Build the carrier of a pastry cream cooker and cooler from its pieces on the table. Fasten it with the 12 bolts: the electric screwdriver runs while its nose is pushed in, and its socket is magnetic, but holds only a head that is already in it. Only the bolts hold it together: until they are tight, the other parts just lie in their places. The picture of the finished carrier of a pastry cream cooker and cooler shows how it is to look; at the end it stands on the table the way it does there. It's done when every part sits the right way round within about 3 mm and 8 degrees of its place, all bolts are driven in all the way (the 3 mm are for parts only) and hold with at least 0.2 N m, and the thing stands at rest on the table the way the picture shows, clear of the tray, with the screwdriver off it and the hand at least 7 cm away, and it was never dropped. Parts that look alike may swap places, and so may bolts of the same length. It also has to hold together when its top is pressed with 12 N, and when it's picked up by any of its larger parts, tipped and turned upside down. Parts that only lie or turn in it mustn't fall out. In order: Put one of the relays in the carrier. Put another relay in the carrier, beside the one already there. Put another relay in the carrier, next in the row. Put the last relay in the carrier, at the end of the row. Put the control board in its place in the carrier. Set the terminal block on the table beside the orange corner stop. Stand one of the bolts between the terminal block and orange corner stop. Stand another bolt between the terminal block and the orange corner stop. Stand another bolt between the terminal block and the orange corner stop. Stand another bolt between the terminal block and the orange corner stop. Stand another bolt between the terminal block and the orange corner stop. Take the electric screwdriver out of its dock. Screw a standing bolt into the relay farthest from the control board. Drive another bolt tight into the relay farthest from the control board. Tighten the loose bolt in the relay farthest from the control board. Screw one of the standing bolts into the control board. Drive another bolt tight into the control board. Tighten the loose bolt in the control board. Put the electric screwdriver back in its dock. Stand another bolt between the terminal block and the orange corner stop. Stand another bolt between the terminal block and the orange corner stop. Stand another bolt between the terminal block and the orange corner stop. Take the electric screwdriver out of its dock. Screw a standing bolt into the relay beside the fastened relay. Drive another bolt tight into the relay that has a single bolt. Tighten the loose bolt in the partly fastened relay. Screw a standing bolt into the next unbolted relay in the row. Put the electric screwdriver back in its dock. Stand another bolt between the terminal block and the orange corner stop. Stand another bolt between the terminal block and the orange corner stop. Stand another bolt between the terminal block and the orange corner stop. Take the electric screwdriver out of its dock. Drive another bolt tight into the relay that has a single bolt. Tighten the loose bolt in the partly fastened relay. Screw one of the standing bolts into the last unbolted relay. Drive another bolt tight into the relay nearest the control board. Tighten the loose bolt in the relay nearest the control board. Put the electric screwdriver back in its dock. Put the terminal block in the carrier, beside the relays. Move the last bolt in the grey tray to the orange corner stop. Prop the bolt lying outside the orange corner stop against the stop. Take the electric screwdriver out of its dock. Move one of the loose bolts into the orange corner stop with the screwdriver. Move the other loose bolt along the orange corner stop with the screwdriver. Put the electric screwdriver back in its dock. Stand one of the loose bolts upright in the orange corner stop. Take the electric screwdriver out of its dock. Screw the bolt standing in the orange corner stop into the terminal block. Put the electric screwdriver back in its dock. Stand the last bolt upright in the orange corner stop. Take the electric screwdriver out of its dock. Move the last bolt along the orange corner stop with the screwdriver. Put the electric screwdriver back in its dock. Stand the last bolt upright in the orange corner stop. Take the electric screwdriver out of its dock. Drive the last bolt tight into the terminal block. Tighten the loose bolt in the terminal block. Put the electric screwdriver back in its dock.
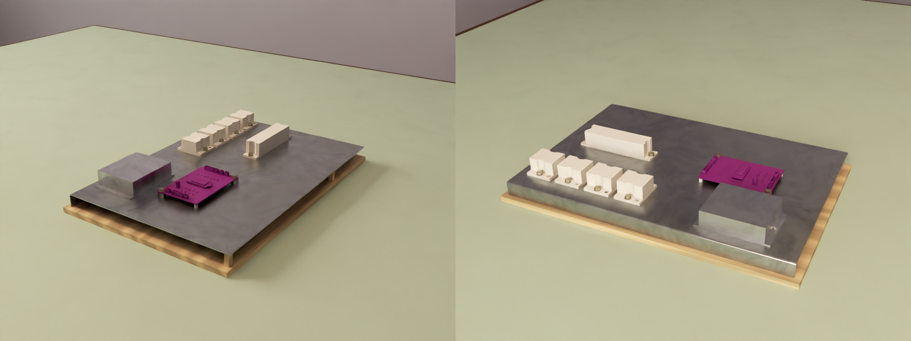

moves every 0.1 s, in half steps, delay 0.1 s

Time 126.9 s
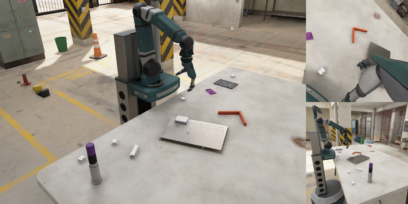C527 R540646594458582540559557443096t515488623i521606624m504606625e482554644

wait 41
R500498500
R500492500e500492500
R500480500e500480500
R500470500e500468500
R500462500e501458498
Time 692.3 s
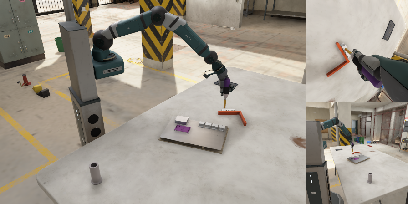C527 R609656576554552434530562573000t571593578i522553587m505544574e506554601

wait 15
R497498501502500501500
R492500495502502501500
R486502489
R483502485500502500500
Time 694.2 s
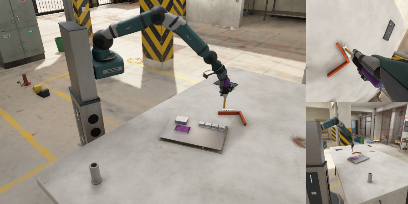C527 R608657575553552433530562573000t571593578i522553587m505544574e506554601

R483504485500504500500
R489506488
R493506493
R495506497
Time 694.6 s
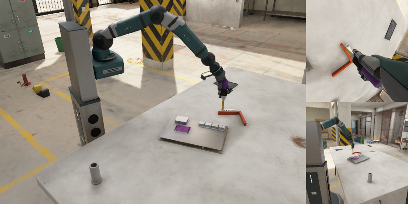C527 R605658572552552432532562572000t571593578i522553587m505544574e505553599

R497504501
R500502504502500501500
R500502504
hold
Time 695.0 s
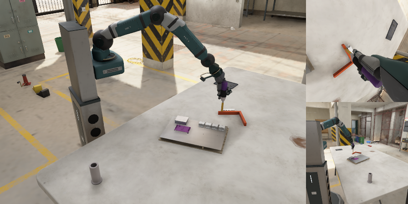C527 R604659572552552432532562572000t571593578i522553587m505544574e506553599

hold
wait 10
R501500503
R501502503
hold
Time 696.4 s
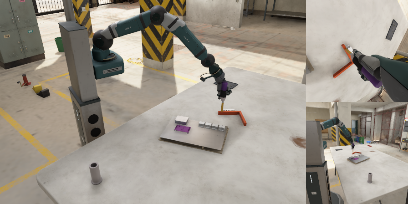C527 R604660572552552432532562572000t571593578i522553587m505544574e506554599

Rm500500494
hold
hold
Ri500497495
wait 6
R498494499
R498488499
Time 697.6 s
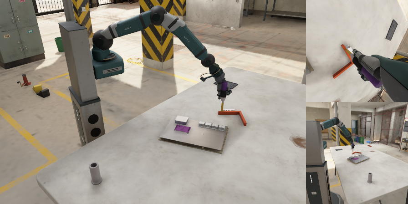C527 R604660572552552432532562572000t571593578i522552587m505543574e506554599

R502484501
R506486506
R511490512500498500500
R516492517
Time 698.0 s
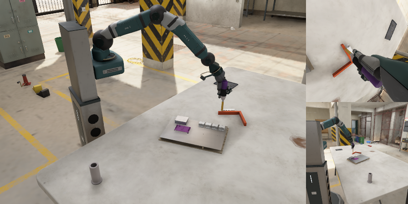C527 R605657572552552432532562572000t571593578i522552587m505543574e505553599

R516492519500496500500
R516490519
R511494516502498501500
hold
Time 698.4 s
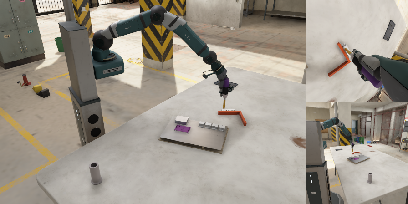C527 R608656575554552433530562572000t571593578i522552587m505543574e506554601

hold
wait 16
R499498502
R498500499
R498502496
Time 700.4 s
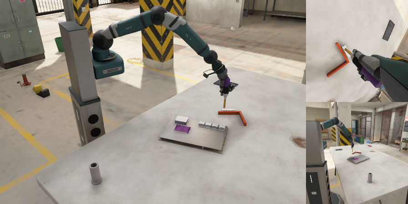C527 R608656576554552434530562573000t571593578i522552587m505543574e506554601

R498504496
R497506498
R497506498502502501500
R498506499
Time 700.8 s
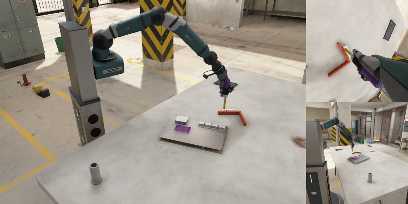C527 R608657575553552433530562572000t571593578i522552587m505543574e506555600

R499506502
hold
R499502502
hold
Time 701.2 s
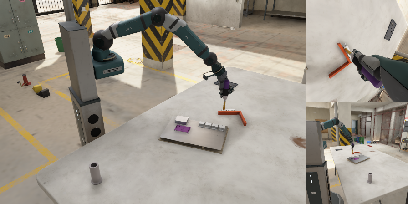C527 R608659575553552433530562572000t571593578i522552587m505543574e507556600

R500502500
hold
hold
hold
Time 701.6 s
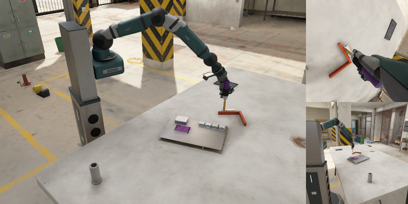C527 R608659574553553433530562572000t571593578i522552587m505543574e507556600

hold
hold
hold
hold
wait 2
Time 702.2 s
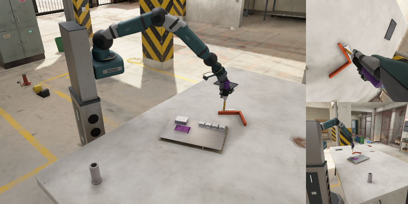C527 R608659574553553433530562572000t571593578i522552587m505543574e507556600

hold
hold
hold
R497500501
R496500500
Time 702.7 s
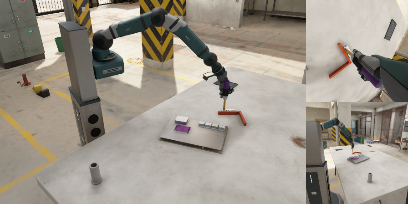C527 R608659574553553433530562572000t571593578i522552587m505543574e507556600

R496500500
R498500499
R504500498
R508500498
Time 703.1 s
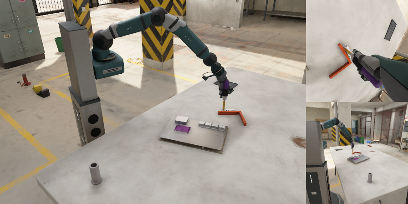C527 R607659574552553433530562572000t571593578i522552587m505543574e507556600

R508500498
hold
R498500499
R491498499
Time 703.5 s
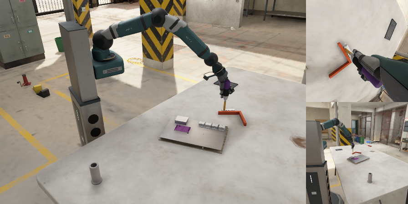C527 R608659574552553433530562572000t571593578i522552587m505543574e507556600

hold
hold
R503500499
R507500500
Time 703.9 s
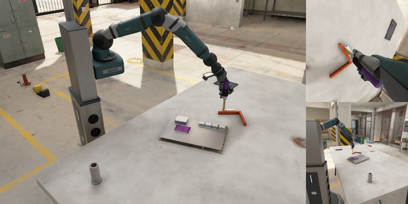C527 R608659574553552433530562572000t571593578i522552587m505543574e507556600

R507498500
hold
R498498499501500498500
R491498499
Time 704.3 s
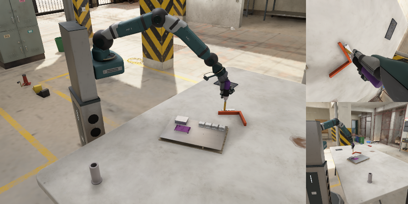C527 R609659574552552433531562572000t571593578i522552587m505543574e507557600

R491498499500500500500
hold
R503498499
R507498500
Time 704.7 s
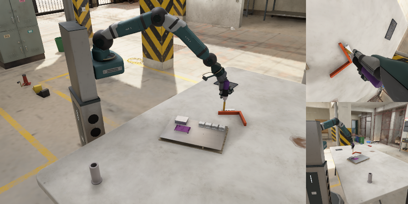C527 R607659573553552433531562572000t571593578i522552587m505543574e506555600

R507498500
hold
R497500501
R493500500
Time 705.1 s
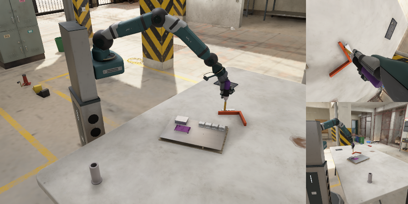C527 R608659573553552433531562572000t571593578i522552587m505543574e507556600

R493500500
R498500499
R501500498
R500500496
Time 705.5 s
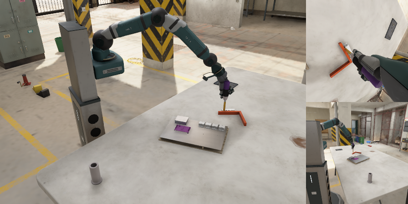C527 R608659573552552433531562572000t571593578i522552587m505543574e507556600

hold
R499500497500500500500
hold
hold
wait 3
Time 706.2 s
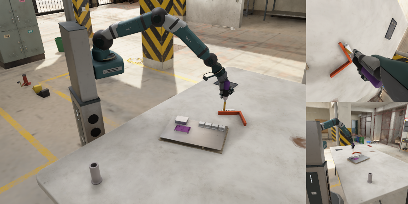C527 R608659573552552433531562572000t571593578i522552587m505543574e507556600

hold
hold
hold
hold
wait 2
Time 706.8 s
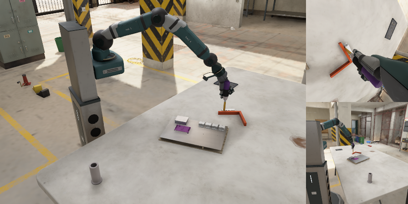C527 R608659573552552433531562572000t571593578i522552587m505543574e507556600

hold
hold
R500500500
R500504500
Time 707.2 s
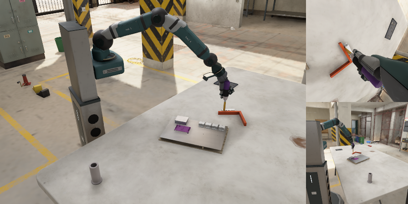C527 R608659573552552433531562572000t571593578i522552587m505543574e507556600

R501506498
R501508498m500500494
R501510498i500497495
hold
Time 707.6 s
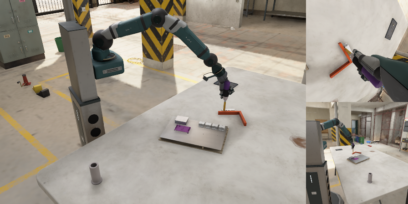C527 R608660573552553433531562572000t571593578i522552587m505543574e507557600

hold
R499502497m500501493
R499498497
R498496499
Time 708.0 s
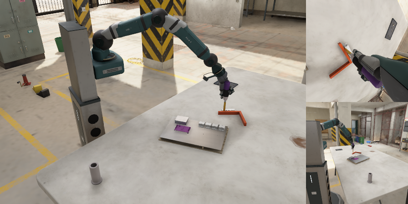C527 R608660574552553433531562572000t571593578i522551587m505543574e507557600

R500494500
R499490502
R499488502
R499488502
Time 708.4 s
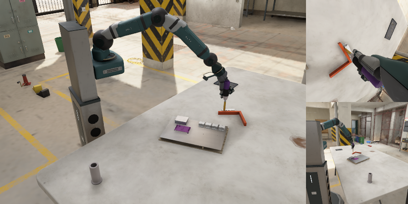C527 R608658574553552433531562572000t571593578i522552587m505543574e506555600

R499488502
R499486502
R498486503
R501484510500498500500
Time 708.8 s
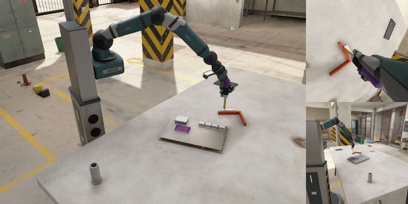C527 R608656574553552433531562572000t571593578i522552587m505543574e506554600

R506484518
R505492515502498501500
R502502508
hold
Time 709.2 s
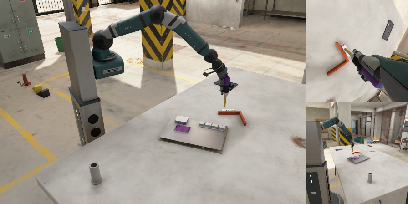C527 R608655576553552434530562573000t571593578i522552587m505543574e506553601

hold
hold
hold
hold
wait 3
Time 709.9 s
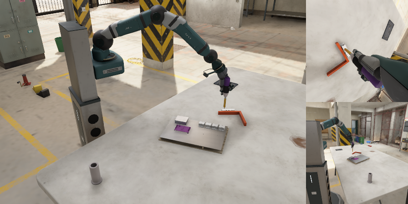C527 R609655576554552434530562573000t571593578i522551587m505543574e506553601

hold
hold
hold
hold
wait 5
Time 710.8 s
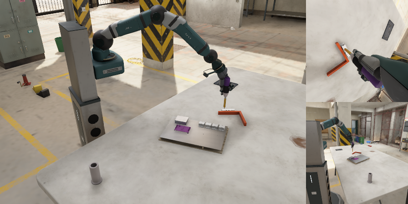C527 R609655576554552434530562573000t571593578i522551587m505543574e506553601

hold
R499498502
R496492488502502501500
R492484471502504501500
R484484450502508501500
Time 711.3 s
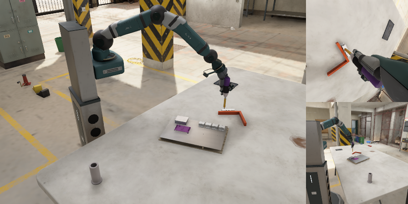C527 R608654575553552433530562572000t571593578i522551587m505543574e505553600

R476488429502512501500
R472488417502514501500
R468486414502514501500
R469484413502516501500
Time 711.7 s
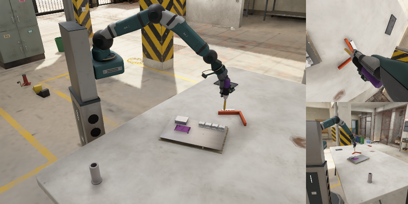C527 R604651560547552429536562570000t571593578i522551587m505543574e503550594

R469484413502516501500
R472486412500514500500
R471488414500514500500
R474494428502512501500
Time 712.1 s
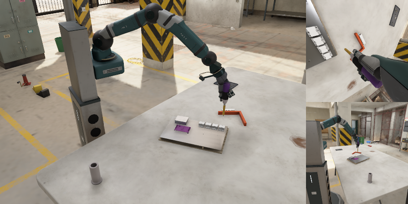C527 R596648539538552424545562565000t571593578i522551587m505543574e499549585

R478504444502510501500
R485514467
R494520487
R499514497
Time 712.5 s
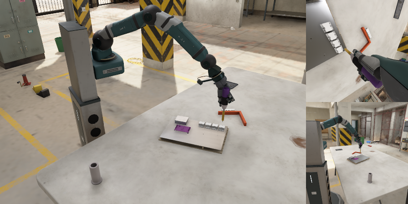C527 R592650528533553422548562562000t571593578i522551587m505543574e499551581

hold
hold
hold
hold
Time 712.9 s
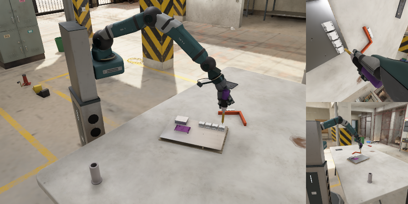C527 R592651528533553422548562562000t571593578i522551587m505543574e499552581

hold
hold
hold
hold
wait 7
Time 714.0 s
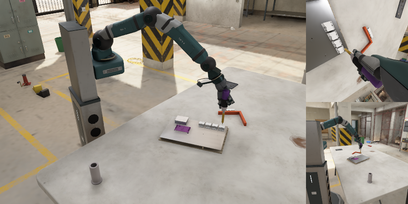C527 R592651528533553422548562562000t571593578i522551587m505543574e499552581

hold
R501502503
R501504503
R499506502
R500508500
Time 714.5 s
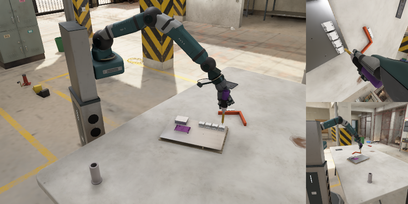C527 R592652528533553422548562562000t571593578i522551587m505543574e499552580

R500510500
R502508501
R501504503
hold
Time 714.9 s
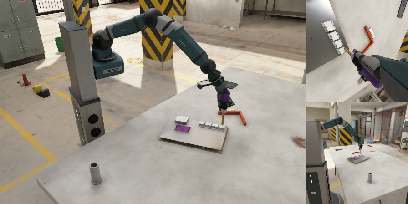C527 R592655528533553422548562562000t571593578i522551587m505543574e500554580

hold
hold
hold
hold
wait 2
